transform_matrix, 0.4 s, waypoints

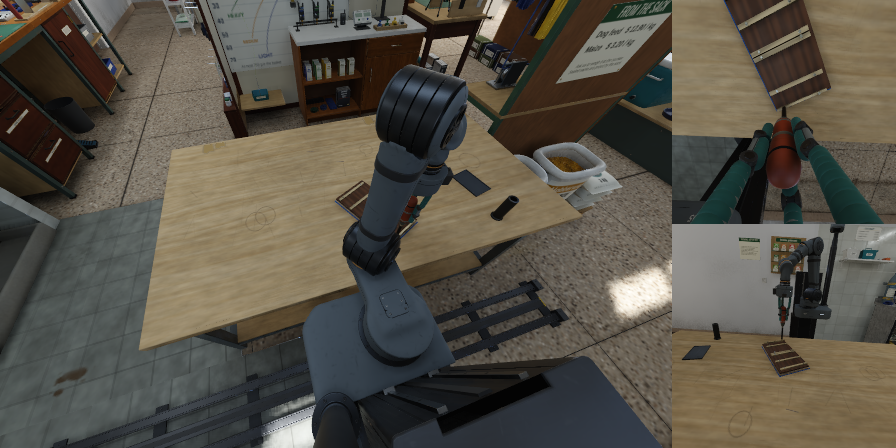R 358 -195 189, 1 0 -100, 71 -70 0, 33. Base. Camera 8 148 768, 54 -16 -83, -29 -96 0
matrix: 0.704 0.710 0.006 0.358 0.710 -0.704 0.001 -0.195 0.005 0.003 -1.000 0.189; gripper: 0.033
base: 0.000 0.000 0.000

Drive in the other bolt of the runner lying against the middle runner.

matrix: 0.704 0.710 0.006 0.357 0.710 -0.704 0.001 -0.182 0.005 0.003 -1.000 0.207; gripper: 0.000
